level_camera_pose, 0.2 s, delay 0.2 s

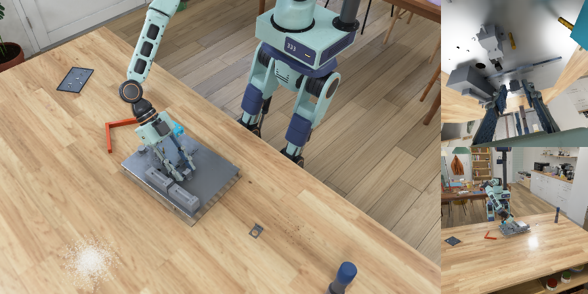R -118 937 723, 51 74 -44, 65 0 76, 41. Base. Camera 1765, 0 75 66, 100 0 0
R471734431551574456565500576041 B500500500

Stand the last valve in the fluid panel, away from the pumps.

R471734431551574456565500576056
